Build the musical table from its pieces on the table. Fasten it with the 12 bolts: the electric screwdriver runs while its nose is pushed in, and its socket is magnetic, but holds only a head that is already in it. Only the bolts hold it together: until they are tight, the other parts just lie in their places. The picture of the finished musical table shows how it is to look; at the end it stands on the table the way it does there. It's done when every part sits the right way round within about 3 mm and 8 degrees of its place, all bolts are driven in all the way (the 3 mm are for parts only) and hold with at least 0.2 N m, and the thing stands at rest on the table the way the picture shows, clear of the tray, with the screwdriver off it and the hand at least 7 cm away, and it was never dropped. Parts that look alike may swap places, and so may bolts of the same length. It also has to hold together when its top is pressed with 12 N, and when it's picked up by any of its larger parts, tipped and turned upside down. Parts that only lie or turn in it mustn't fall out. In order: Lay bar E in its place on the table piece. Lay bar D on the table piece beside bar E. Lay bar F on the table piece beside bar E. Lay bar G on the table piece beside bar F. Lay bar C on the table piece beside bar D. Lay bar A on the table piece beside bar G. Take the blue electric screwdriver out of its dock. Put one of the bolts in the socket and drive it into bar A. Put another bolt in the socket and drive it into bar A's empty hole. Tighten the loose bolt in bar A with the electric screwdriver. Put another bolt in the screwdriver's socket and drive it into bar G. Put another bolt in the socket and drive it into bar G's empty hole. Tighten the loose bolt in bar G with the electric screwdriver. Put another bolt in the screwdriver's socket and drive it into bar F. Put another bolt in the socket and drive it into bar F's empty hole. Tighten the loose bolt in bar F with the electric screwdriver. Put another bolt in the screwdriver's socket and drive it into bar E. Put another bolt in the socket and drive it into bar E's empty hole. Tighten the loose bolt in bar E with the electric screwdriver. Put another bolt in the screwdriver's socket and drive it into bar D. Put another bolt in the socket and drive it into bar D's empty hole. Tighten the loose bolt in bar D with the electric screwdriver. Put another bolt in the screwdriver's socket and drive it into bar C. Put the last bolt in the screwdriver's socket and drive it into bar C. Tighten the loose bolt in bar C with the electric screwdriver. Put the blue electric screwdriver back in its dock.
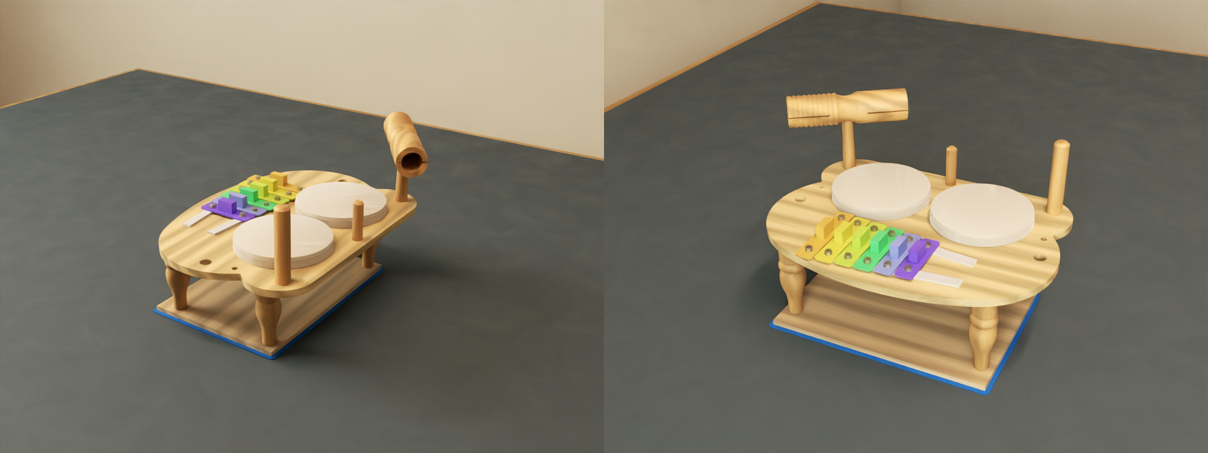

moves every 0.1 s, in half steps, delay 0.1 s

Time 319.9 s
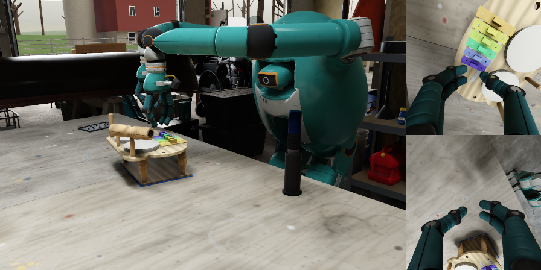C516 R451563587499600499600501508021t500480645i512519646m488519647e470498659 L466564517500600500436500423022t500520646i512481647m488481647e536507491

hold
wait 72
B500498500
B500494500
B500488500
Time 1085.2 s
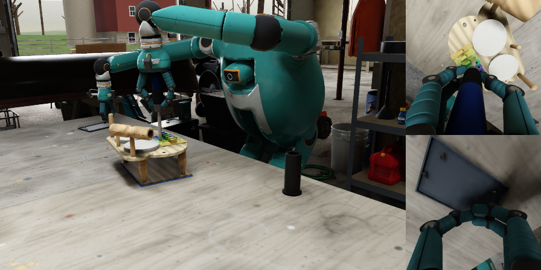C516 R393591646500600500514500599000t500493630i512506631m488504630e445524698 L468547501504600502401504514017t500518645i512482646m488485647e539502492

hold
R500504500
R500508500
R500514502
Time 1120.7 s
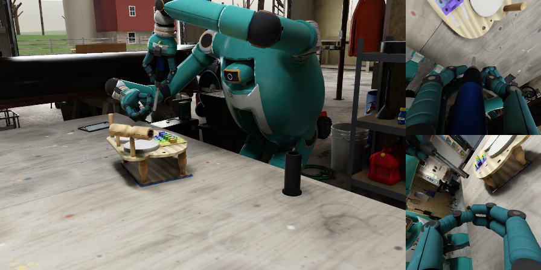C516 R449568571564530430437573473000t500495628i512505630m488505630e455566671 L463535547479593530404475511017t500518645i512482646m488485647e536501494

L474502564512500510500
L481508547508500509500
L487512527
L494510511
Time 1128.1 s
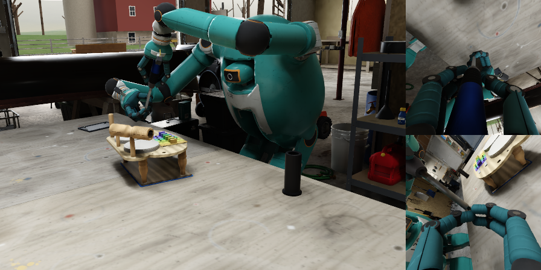C516 R449568571564530430437573474000t500495628i512505629m488505630e455566671 L456539561471588538405478479017t500518645i512482646m488485647e532505497

L500504500512468487500
L502504498512468487500
Rm500499499 L502506498512468487500
L502506498512468487500
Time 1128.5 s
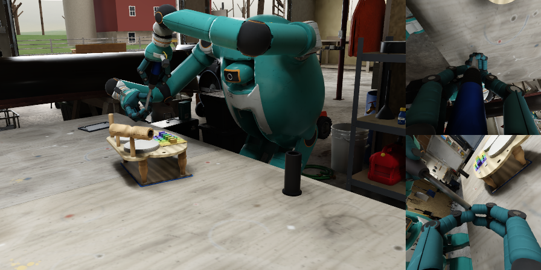C516 R449568571564530430437573474000t500495628i512506630m488505630e455566671 L457540561470587539413492451017t500518645i512482646m488485647e533506496

L502504498508480490500
L504502497
Rm500499500 L502500502
hold
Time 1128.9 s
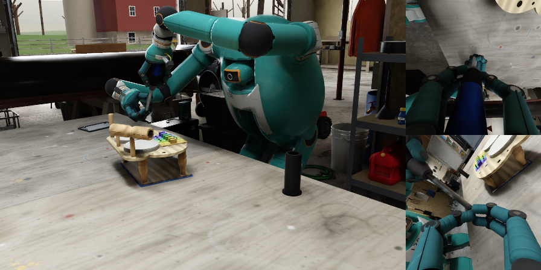C516 R449568571564530430437573473000t500495628i512505630m488505630e455566671 L457541561470587539416496446017t500518645i512482646m488486647e534506495

L499498504500500500500
L497498505
L496498503500500500500
L496500499
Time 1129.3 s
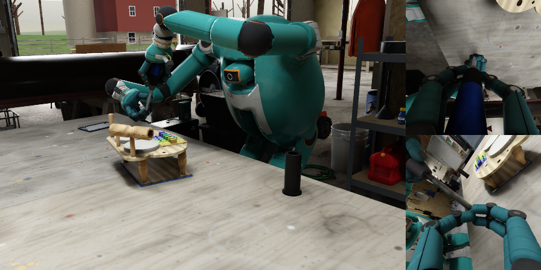C516 R449568571564530429437573473000t500495628i512505630m488505630e455566671 L456540561470587539416495446017t500518645i512482646m488486647e533506496

L497500496
L499502496t500474487
L504502497
L506502499
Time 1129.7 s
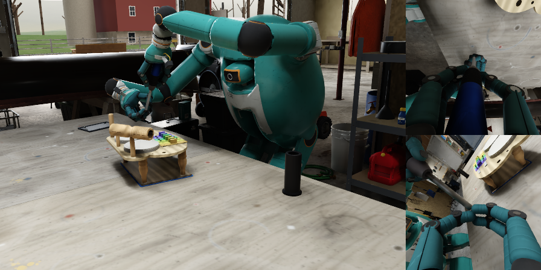C516 R449568571564530430437573473000t500495628i512506630m488505630e455566671 L457541560470587539416496446017t500518645i512482646m488485647e534506496

L505500503
L503500505
L499498506
L497496505
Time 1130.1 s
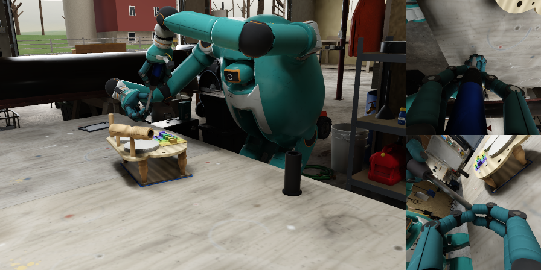C516 R449568571564530430437573473000t500495628i512505630m488505630e455566671 L457541561470587539416495446017t500518645i512482646m488486647e534506495

L496498503
L496500499500502500500
L498500498497514505500
L500500498492526510500
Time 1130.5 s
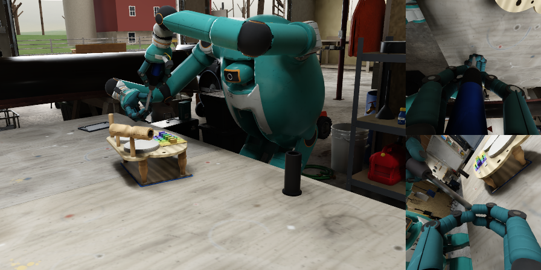C516 R449568571564530429437573473000t500495628i512505630m488505630e455566671 L456541561471587539413492452017t500518645i512482646m488485647e533506496

L502500500488532513500
L502500502489534514500
L501500504488534513500
L501500504488532513500
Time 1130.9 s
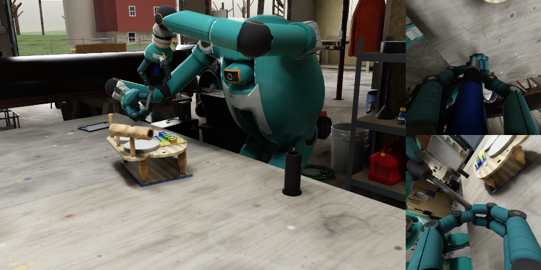C516 R449568571564530430437573473000t500495628i512505630m488505630e455566671 L457541561472588538405480477017t500518645i512482646m488485647e533507496

L500500502488532513500
L500500502488534513500
L500500502488534513500
L500500502488532513500
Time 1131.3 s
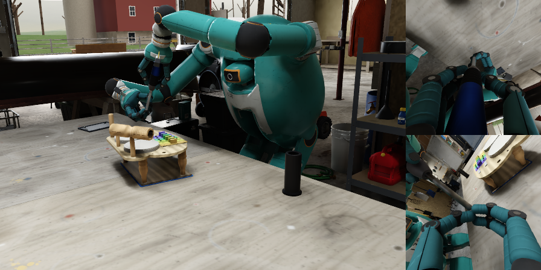C516 R449568571564530430437573473000t500495628i512505630m488505630e455566671 L457541561473589537404470500017t500518645i512482646m488485647e532507497

L500498500488532513500
L500498500488534513500
L500500502488534513500
L500500502489532514500
